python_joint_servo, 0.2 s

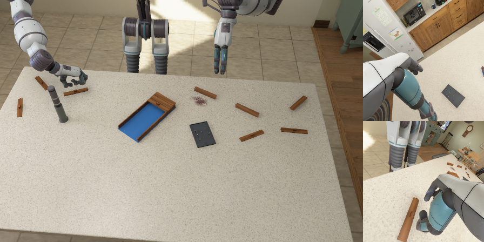R joints 11 65 -30 113 94 -71 -87, 363 -325 60, 1 1 -100, -34 94 1, 17, tips 24 32 133, 26 85 135, 8 54 93. L joints 20 69 7 130 63 -88 34, 520 417 440, 0 -1 -100, -100 0 0, 119, tips 21 14 152, 30 -130 154, 6 -130 154. Torso joints 561. Base. Camera 1633 339 1376, -63 -4 -77, -8 100 1
right.servo_j([0.185, 1.142, -0.515, 1.968, 1.642, -1.235, -1.524])
right.gripper.move(0.017)
right.move_thumb(0.024, 0.032, 0.133)
right.move_index(0.026, 0.085, 0.135)
right.move_middle(0.008, 0.054, 0.093)
left.servo_j([0.357, 1.205, 0.124, 2.263, 1.104, -1.532, 0.598])
left.gripper.move(0.119)
left.move_thumb(0.021, 0.014, 0.152)
left.move_index(0.030, -0.130, 0.154)
left.move_middle(0.006, -0.130, 0.154)
torso.move(0.561)
base.move(0.000, 0.000, 0.000)

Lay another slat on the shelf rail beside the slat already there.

right.servo_j([0.184, 1.129, -0.530, 1.929, 1.632, -1.245, -1.570])
right.gripper.move(0.016)
